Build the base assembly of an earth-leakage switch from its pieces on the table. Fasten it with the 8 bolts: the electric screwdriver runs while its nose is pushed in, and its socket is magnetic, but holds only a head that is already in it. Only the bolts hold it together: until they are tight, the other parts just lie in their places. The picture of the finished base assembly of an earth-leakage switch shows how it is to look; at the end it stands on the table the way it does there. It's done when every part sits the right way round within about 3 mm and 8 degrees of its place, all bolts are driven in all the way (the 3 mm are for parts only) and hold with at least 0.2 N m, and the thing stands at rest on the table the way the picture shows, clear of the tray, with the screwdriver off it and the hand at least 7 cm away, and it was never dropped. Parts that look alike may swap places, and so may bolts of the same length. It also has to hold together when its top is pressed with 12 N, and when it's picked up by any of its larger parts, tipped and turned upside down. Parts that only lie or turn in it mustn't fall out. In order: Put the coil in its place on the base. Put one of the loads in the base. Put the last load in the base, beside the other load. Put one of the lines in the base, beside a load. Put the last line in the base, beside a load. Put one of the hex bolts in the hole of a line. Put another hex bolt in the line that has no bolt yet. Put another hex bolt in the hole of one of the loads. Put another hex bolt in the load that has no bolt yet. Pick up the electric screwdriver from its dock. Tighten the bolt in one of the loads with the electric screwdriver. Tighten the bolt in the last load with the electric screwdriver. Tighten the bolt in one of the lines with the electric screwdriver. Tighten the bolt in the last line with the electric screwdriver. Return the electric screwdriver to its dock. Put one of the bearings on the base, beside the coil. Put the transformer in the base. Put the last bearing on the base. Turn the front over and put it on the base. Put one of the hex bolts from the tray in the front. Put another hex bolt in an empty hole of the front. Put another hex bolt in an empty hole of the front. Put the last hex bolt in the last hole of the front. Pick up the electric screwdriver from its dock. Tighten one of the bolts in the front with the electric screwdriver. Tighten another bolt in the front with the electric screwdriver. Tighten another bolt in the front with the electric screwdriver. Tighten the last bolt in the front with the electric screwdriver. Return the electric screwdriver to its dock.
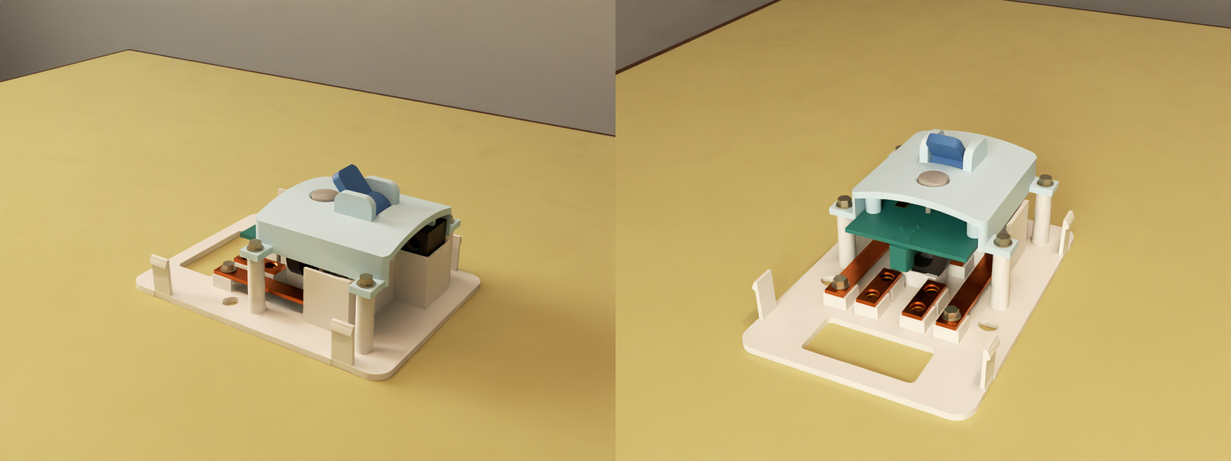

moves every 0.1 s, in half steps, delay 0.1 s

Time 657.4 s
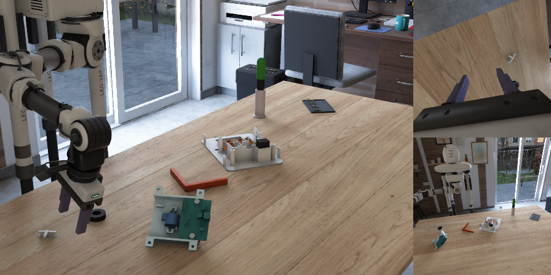C523 R425668535474594521435467569063e381602590

R501528591542474467500e459516516
R503528592540474466500
R501528591540474463500e461528519
R502528589538476462500e464528519
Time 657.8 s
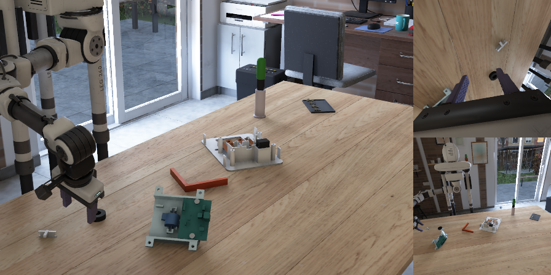C523 R425675557492587549414470540063e369609595

R503524587536478461500e463532520
R502524584535480460500e467530521
R501522574529484461500
R500524556521488471500e480534519
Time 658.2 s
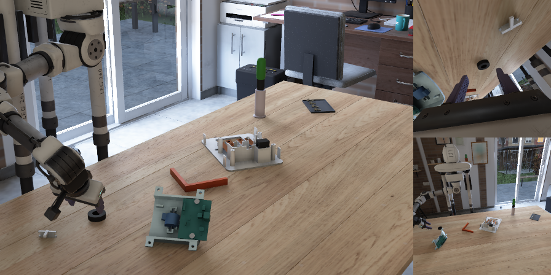C523 R425680575505572569403489519063e362616599

R501534538515492481500
R501532519508496491500
R499524509
R499514502
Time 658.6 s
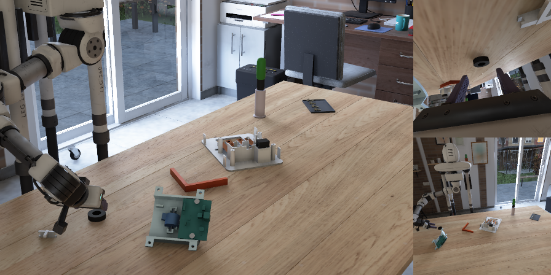C523 R426686582510565576401500514063e361621601

R500506500500500500500
hold
hold
hold
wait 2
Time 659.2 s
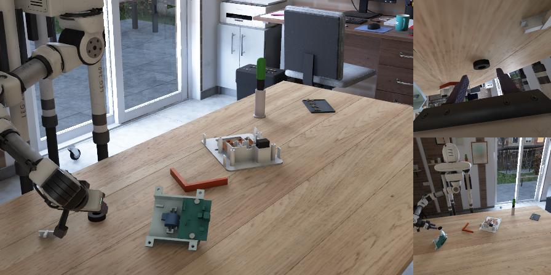C523 R426688582511565576401500514063e361623601

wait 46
R500502500
R500506507
R503514515
R503520523
R503524527
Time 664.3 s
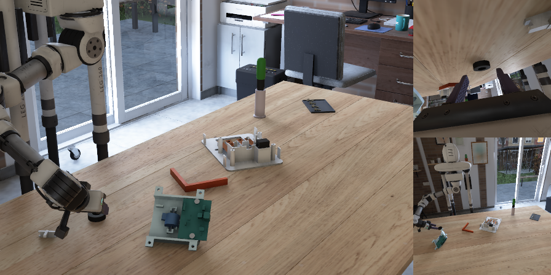C523 R426690585510565576401500514063e360624602

R504524530
R503522527
R502518520e496504502
R502512513
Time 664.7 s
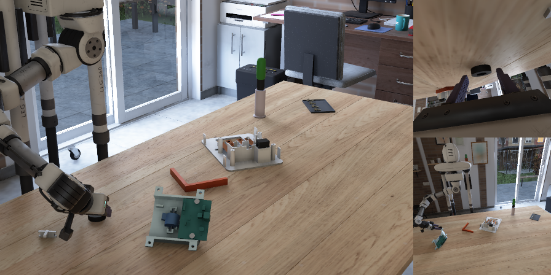C523 R427695590511565576401500514063e358626604

R501506510
R500506507
hold
hold
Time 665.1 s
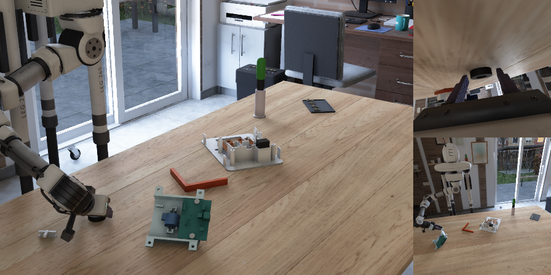C523 R427696592510565576401500514063e358627604

R500500500500500500460
R500500500500500500460
R500500500500500500460
hold
R500500500500500500460
R500500500500500500460
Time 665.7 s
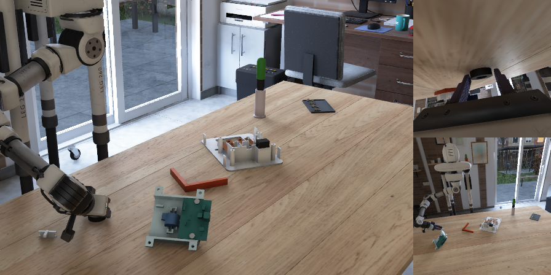C523 R427696592510565576401500514046e358627604

R500500500500500500490
R500500500500500500490
R500500500500500500490
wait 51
R500498500
R500490500
R500480500
R500464500
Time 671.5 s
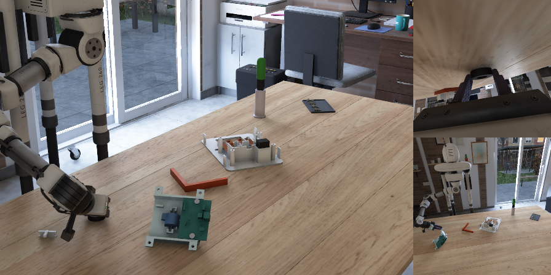C523 R427696592510565576401500514045e358626604

R500448500
R500436500
R502430501e489462498
R503430506500498500500
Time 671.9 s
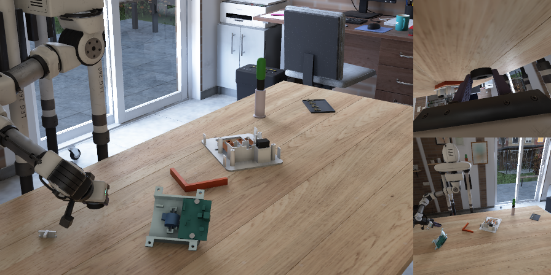C523 R427685592511565575401500514045e355622605

R510434515498498499500
R521444533493498496500
R530456547487498495500
R544476564481496496500e485476510
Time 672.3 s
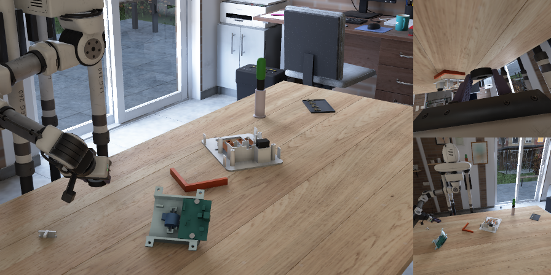C523 R430670597510568573401502512045e351613606

R554494575478496494500
R557502581476494493500
R559504582474494492500e503490495
R562502581473494494500
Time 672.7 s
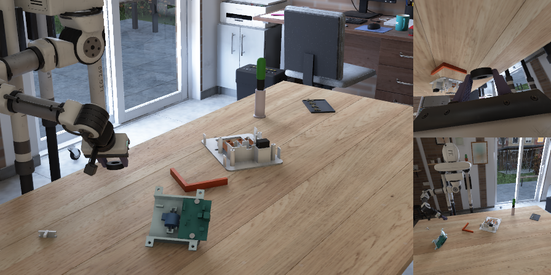C523 R440669611510577562401506508045e350611607

R562502581475494495500
R563502580475494495500
R565504579473494494500
R569504577473494494500
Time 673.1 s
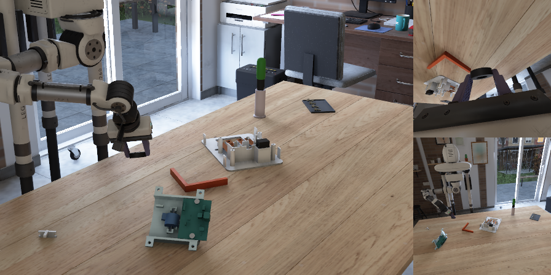C523 R453669629510588547401511502045e357608602

R570502575475494495500
R573502574475492495500e632472447
R574502572474492497500
R576502569474492497500
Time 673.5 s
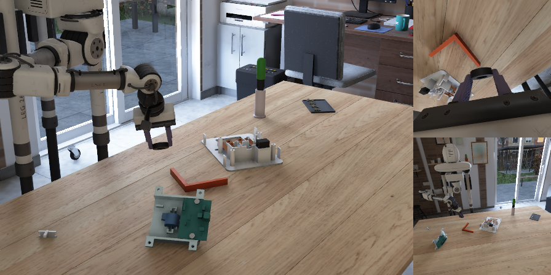C523 R470670647511596527401514493045e389601588

R577502567474492497500
R577500567474492497500e683474506
R579500568476494498500
R579498568475494499500
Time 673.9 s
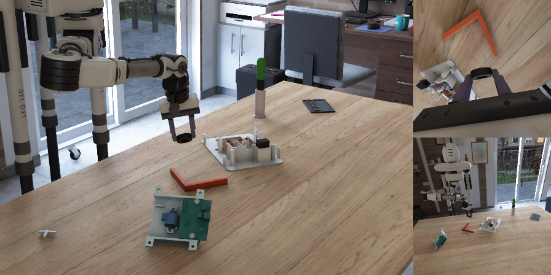C523 R486670662512599509402513484045e428597589

R577498567473492498500e670474565
R576500569473492498500
R576500569475492499500
R576500569475492499500e625484599
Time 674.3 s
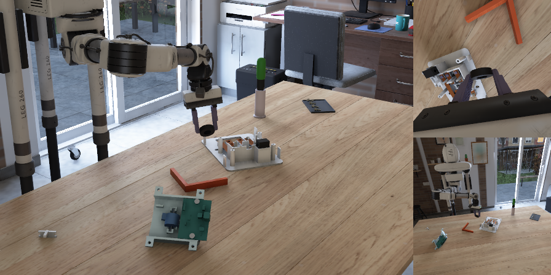C523 R503670677512599490403509477045e462593605

R575500566474492501500
R571504561477492500500
R560510555479492500500e571502594
R548520541484494500500
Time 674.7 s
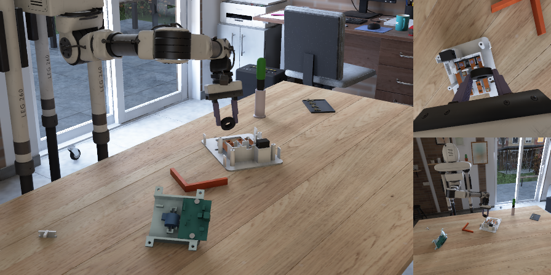C523 R517671689512596475404504471045e479591622

R535530532488496500500
R525538521493498500500
R515542513496498500500e519520532
R509544508
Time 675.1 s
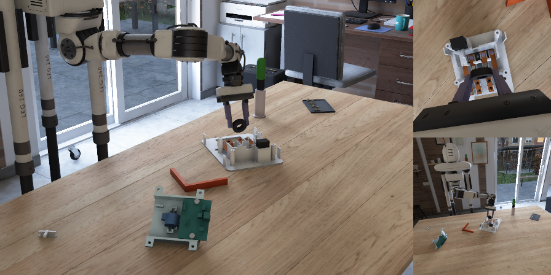C523 R526678697512593465405500468045e489596637

R504544505
R502536501500500500500
R501522503
R500510500
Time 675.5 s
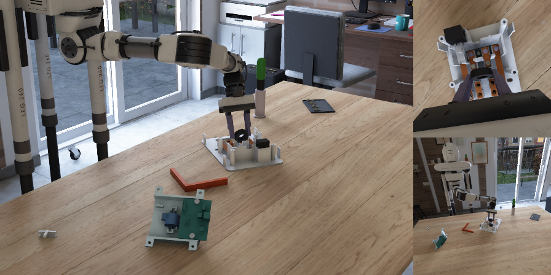C523 R527686698512593465405500467045e490600639

hold
R500500500
hold
hold
hold
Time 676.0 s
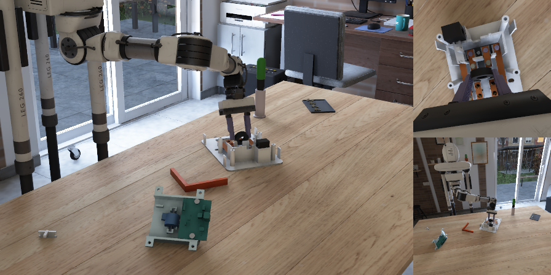C523 R527687698512593465405500467045e490601639

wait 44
R500502500
R501506498497500501500
R503508499
R502506501
R500506500
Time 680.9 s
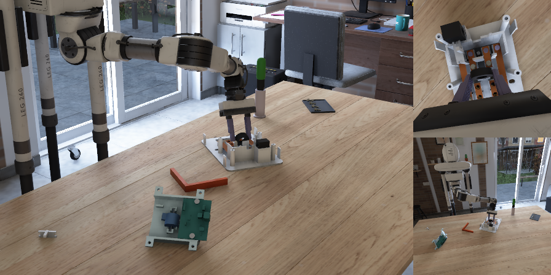C523 R527688698512592464405499467045e491602640

R500506500
R500504500
R500502500
R501502498498500499500
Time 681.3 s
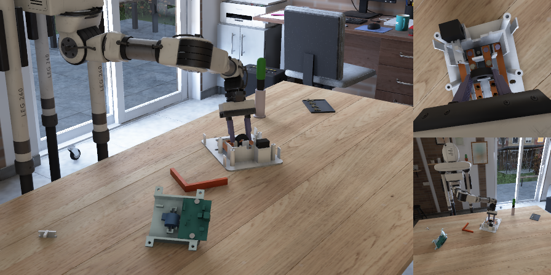C523 R527689698512592464405500467045e491602640

R501502498495500497500
R501500498493500496500
R501500498490500497500
R501502498487500495500
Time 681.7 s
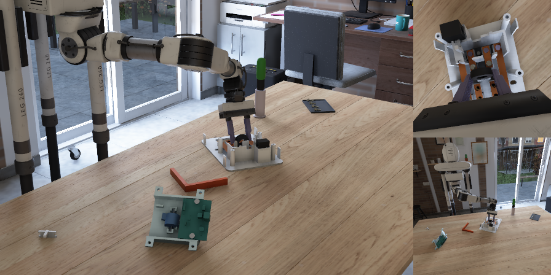C523 R527689698514590460405500467045e492602642

R500504500482500495500
R500504500481500494500
R500506500479500493500
R500506500479500493500e514500547
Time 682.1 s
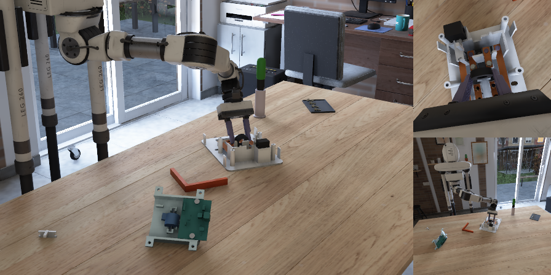C523 R527690698518583448406500467045e494602650

R500506500481500494500
R500506500485500494500
R501506498490500497500
R501506498
